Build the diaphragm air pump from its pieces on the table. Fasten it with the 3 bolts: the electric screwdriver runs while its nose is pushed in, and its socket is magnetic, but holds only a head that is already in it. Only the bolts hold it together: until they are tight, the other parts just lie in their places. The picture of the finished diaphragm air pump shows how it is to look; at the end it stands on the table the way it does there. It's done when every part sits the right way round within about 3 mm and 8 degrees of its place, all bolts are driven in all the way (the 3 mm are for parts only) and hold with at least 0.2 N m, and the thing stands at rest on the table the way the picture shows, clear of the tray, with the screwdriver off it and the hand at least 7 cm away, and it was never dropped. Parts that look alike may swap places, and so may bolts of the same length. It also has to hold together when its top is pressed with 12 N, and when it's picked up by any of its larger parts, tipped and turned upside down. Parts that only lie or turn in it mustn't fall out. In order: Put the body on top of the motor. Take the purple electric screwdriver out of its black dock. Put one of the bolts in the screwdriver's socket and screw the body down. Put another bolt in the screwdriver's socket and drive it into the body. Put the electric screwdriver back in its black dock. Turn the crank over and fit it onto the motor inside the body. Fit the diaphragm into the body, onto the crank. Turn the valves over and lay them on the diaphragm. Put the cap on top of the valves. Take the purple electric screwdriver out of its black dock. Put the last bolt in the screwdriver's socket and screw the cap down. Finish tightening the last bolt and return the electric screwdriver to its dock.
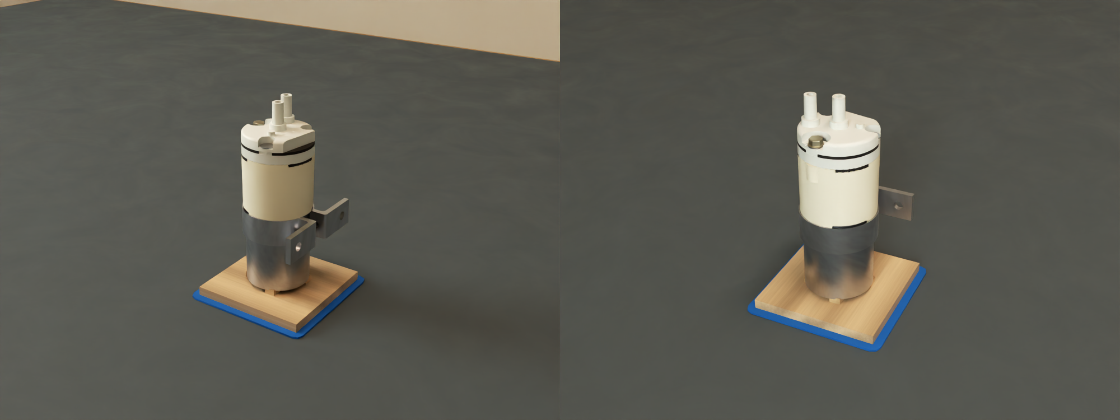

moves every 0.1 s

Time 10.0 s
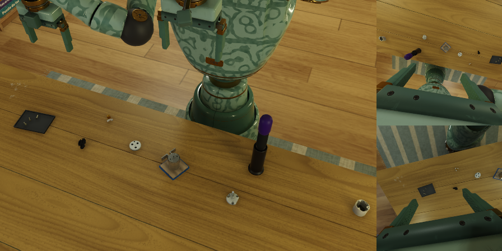C550 R398674473500600500593500463110e462647456 L498635415500600500407500537110e568592425

hold
hold
hold
hold
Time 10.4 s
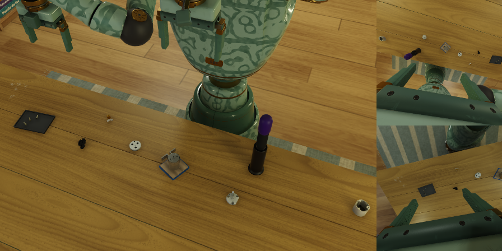C550 R398674473500600500593500463110e462648456 L497635415500600500407501537110e568592425

hold
hold
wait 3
Le499504498
Le499509496
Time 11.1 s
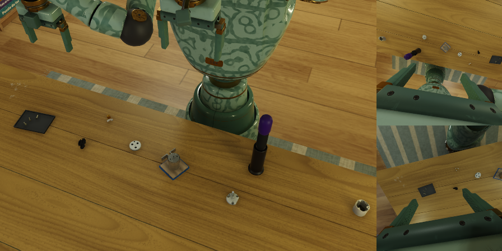C550 R398674473500600500593500463110e462648456 L497635415500600500407500537110e568593424

Le498513494
Le497516492
Le496518491
Le496517492
